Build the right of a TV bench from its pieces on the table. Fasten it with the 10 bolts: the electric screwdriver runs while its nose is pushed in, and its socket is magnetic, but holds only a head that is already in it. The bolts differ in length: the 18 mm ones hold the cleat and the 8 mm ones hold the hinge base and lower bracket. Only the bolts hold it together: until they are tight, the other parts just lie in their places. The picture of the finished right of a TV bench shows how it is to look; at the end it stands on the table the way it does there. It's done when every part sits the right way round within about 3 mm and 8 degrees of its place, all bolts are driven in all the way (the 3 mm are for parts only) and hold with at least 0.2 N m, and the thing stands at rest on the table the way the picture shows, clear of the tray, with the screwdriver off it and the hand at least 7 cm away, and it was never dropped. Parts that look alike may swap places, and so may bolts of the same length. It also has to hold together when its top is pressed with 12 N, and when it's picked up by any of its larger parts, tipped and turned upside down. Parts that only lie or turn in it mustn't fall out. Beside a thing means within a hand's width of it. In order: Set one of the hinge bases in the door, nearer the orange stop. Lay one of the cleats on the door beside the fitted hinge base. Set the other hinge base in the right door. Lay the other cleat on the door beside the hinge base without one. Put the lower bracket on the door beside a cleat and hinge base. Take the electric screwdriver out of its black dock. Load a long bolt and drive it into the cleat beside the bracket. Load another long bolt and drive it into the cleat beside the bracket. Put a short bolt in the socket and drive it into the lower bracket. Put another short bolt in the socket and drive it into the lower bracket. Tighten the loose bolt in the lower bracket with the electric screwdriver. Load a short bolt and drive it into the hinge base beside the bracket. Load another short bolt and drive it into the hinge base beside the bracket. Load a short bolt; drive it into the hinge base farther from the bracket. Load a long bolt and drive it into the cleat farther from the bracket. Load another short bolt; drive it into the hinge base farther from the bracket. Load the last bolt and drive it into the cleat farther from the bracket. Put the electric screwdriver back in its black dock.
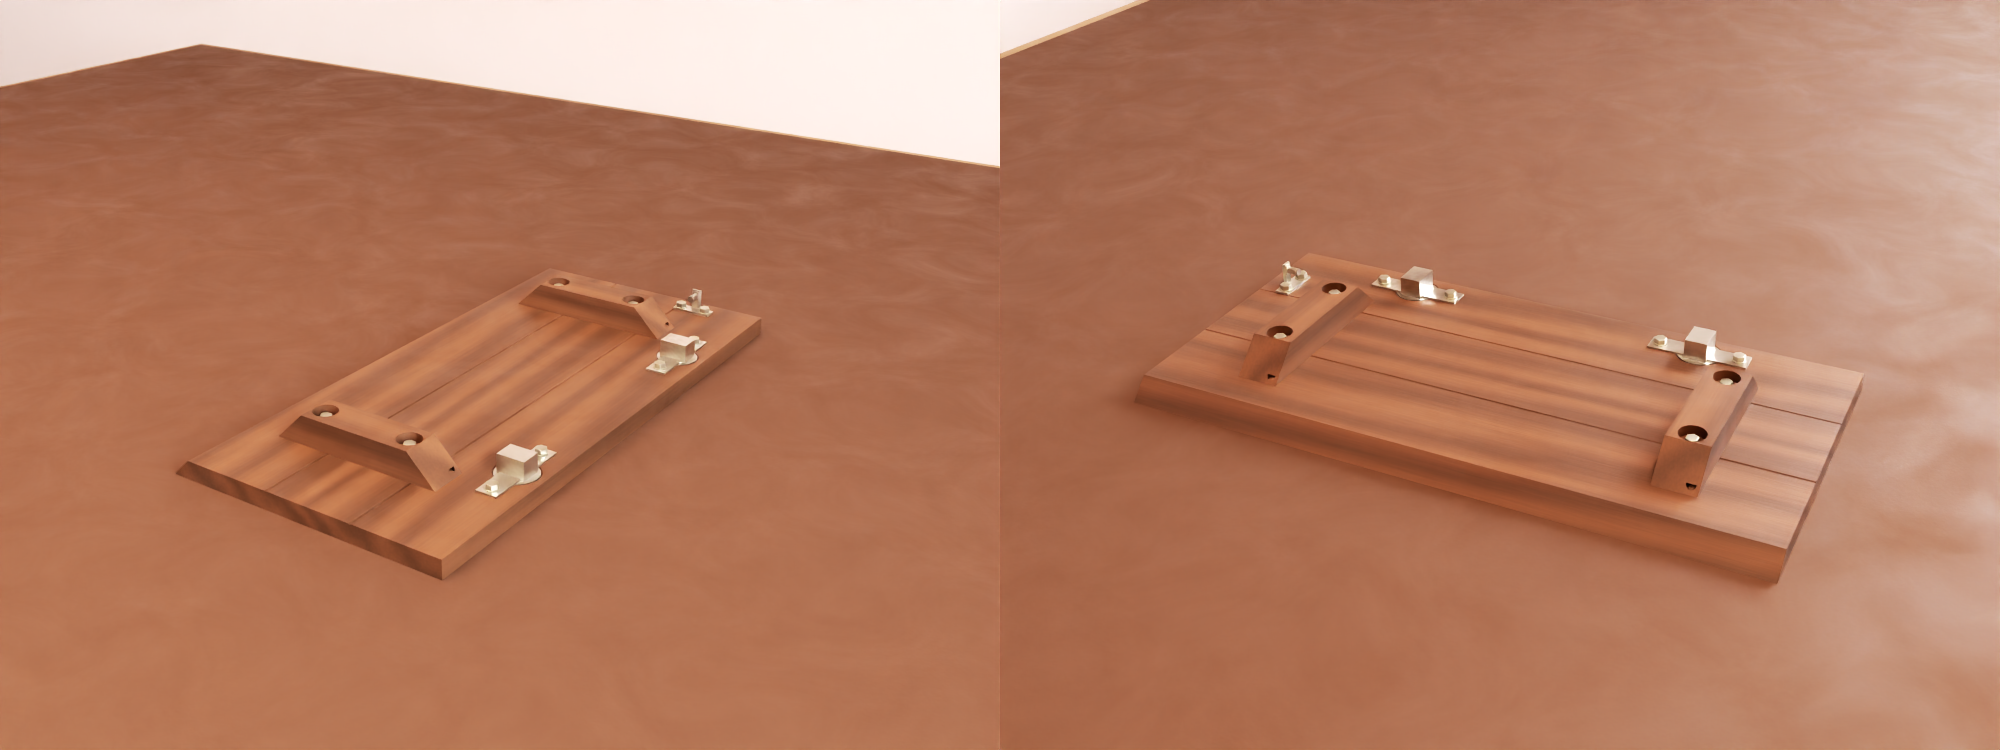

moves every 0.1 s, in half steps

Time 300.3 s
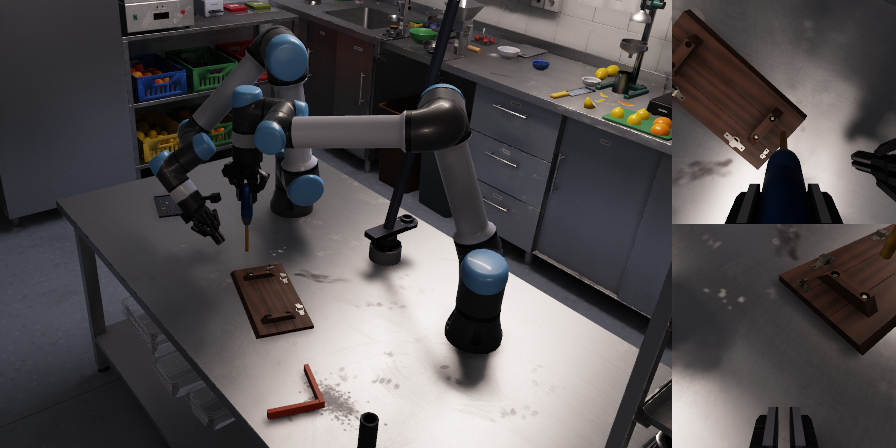C530 R432773689562574474469493405008 L456720658499600499411499546033

R436500587508492528500 L500498500
R435500589508492528500
R435500589508492528500 L499498502498500499500
R437498586509492526500
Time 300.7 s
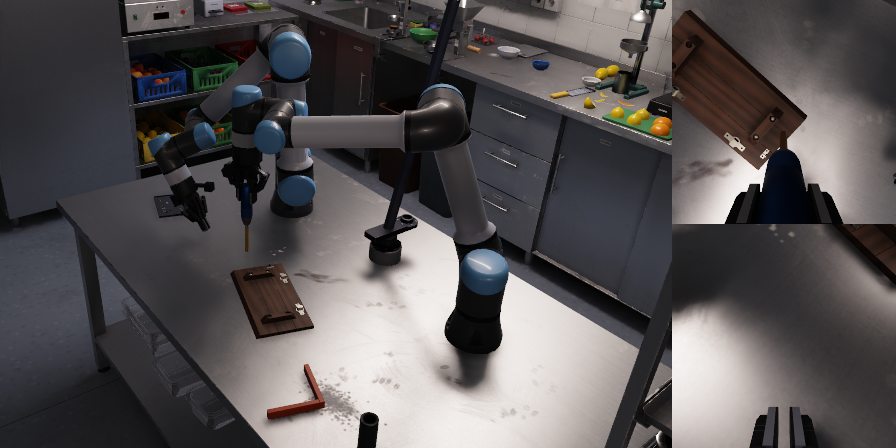C530 R418773708547586480475491404008 L456720658499600499411500546033

R435498589511492528500
R434500586511490528500
R434500586509490526500
R434498586509492526500
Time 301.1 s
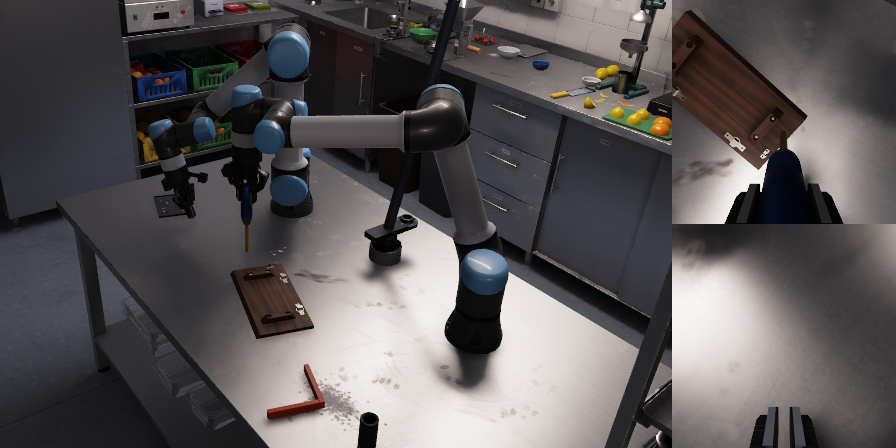C530 R401772729528595488483493402008 L456720659499600499411500546033

R435498589511492528500
R437498589511492528500
R437498589512492526500
R437500586512490526500
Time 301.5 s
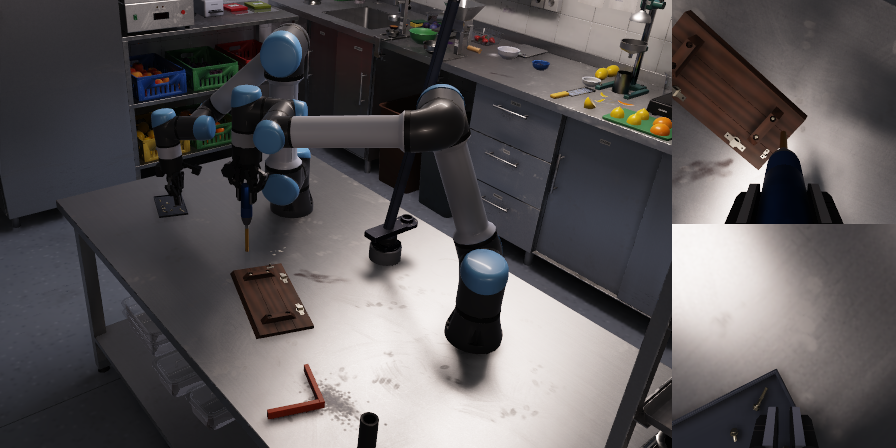C530 R388772747510599496490497401008 L456720659499600499411500546033

R449510569510492522500
R463520550508496515500
R479524527505498510500
R494524510
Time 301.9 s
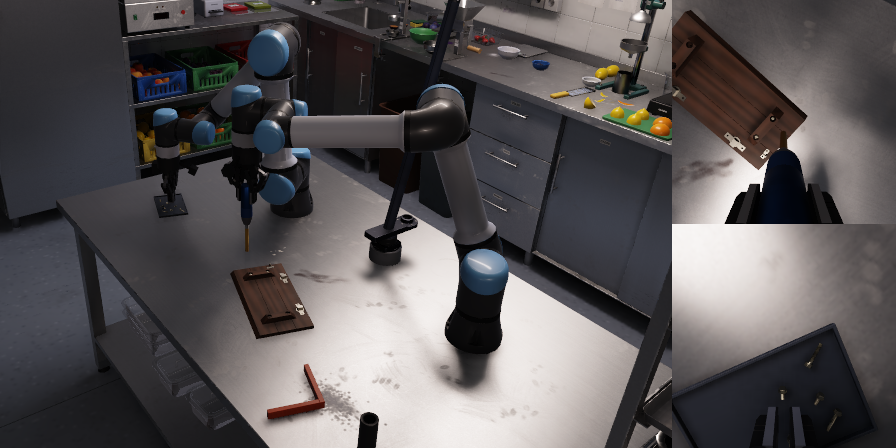C530 R381776756500600499493500400008 L456720659499600499411500546033

R499516502
hold
hold
hold
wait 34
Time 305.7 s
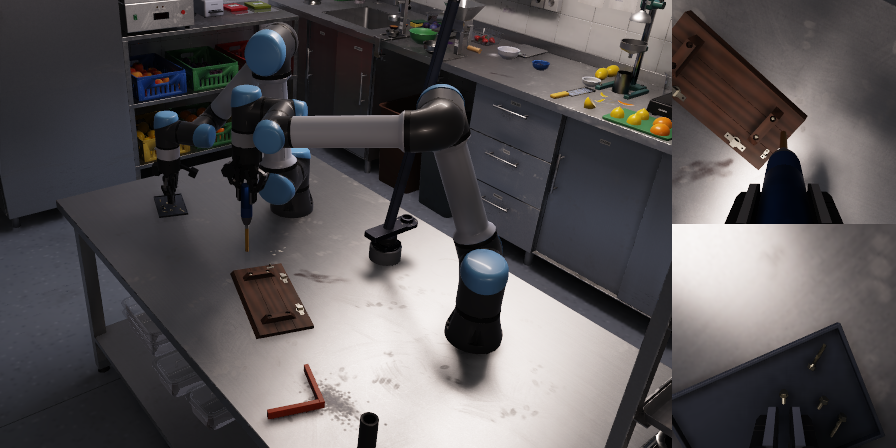C530 R381777756500600500493500400008 L456720659499600499411500546033

R500504500
R500506500
R500506500
R500504500
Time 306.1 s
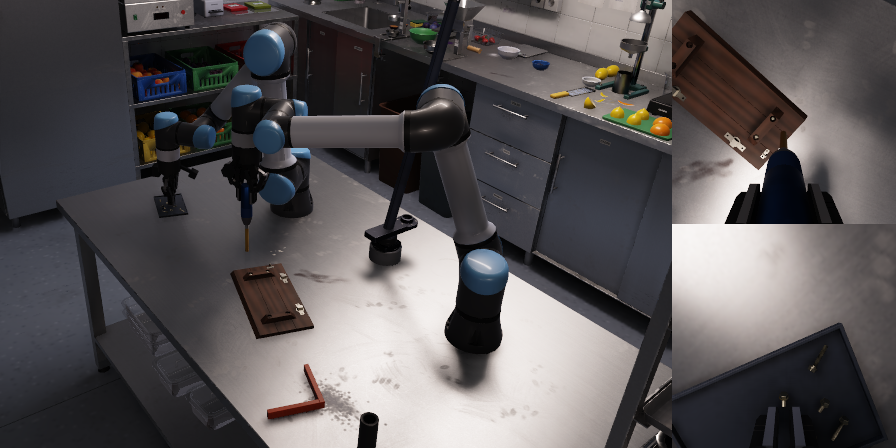C530 R381778756500600500493500400008 L456720659499600499411500546033

R500506500
R500506500
R500506500
R500504500
